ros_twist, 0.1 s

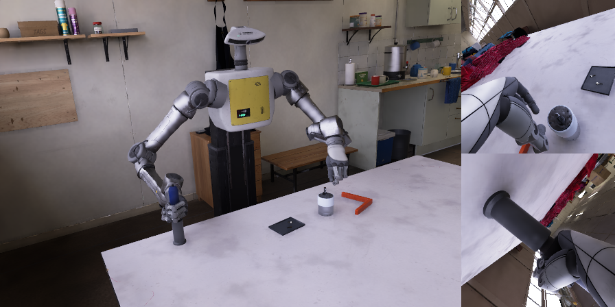R 514 -584 883, 58 -82 -3, 81 58 -10, 0, tips 23 65 114, 22 42 75, 6 42 75, -11 36 73. L 602 77 883, 0 -8 -100, -91 40 -3, 11, tips 16 -31 122, 18 -70 124, 7 -47 80, -11 -44 71. Base. Camera 1585 -843 1427, -86 42 -29, 46 89 -7

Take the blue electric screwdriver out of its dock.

right_twist: {linear: {x: -0.001, y: 0.000, z: 0.028}, angular: {x: 0.00, y: 0.00, z: 0.00}}
right_gripper: {position: 0.000}
right_thumb: {thumb_x: -0.003, thumb_y: -0.010, thumb_z: 0.012}
right_index: {index_x: -0.001, index_y: 0.004, index_z: -0.016}
right_middle: {middle_x: 0.000, middle_y: 0.000, middle_z: 0.000}
right_ring: {ring_x: 0.000, ring_y: 0.003, ring_z: -0.014}
left_twist: {linear: {x: 0.000, y: 0.000, z: 0.000}, angular: {x: 0.00, y: 0.00, z: 0.00}}
left_gripper: {position: 0.011}
left_thumb: {thumb_x: 0.000, thumb_y: 0.000, thumb_z: 0.000}
left_index: {index_x: 0.000, index_y: 0.000, index_z: 0.000}
left_middle: {middle_x: 0.000, middle_y: 0.000, middle_z: 0.000}
left_ring: {ring_x: 0.000, ring_y: 0.000, ring_z: 0.000}
cmd_vel: {linear: {x: 0.000, y: 0.000}, angular: {z: 0.00}}
